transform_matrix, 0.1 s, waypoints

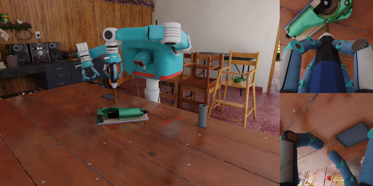R 413 -208 919, -1 29 -96, -100 -1 1, 16, tips 0 -15 111, 92 0 112, 0 15 111, -97 0 108. L 493 130 995, -1 -1 -100, 86 -51 0, 25, tips 0 21 122, 19 0 123, 0 -17 122, -19 0 123. Base. Camera 1146 902 1216, -71 -64 -30, -67 75 -2
right matrix: 0.010 -1.000 -0.009 0.413 -0.957 -0.013 0.291 -0.208 -0.291 0.005 -0.957 0.919; gripper: 0.016; thumb: 0.000 -0.015 0.111; index: 0.092 0.000 0.112; middle: 0.000 0.015 0.111; ring: -0.097 0.000 0.108
left matrix: 0.510 0.860 -0.009 0.493 0.860 -0.510 -0.011 0.130 -0.014 -0.002 -1.000 0.995; gripper: 0.025; thumb: 0.000 0.021 0.122; index: 0.019 0.000 0.123; middle: 0.000 -0.017 0.122; ring: -0.019 0.000 0.123
base: 0.000 0.000 0.000

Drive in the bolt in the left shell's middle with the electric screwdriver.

right matrix: 0.013 -1.000 -0.005 0.413 -0.952 -0.013 0.306 -0.208 -0.306 0.001 -0.952 0.919; thumb: 0.000 -0.014 0.111; index: 0.096 0.000 0.108; middle: 0.000 0.014 0.111
left matrix: 0.503 0.864 0.001 0.491 0.864 -0.503 -0.002 0.129 -0.001 0.001 -1.000 0.991; gripper: 0.010; thumb: 0.000 -0.006 0.106; index: -0.018 0.002 0.095; middle: 0.002 0.018 0.094; ring: 0.018 0.002 0.095
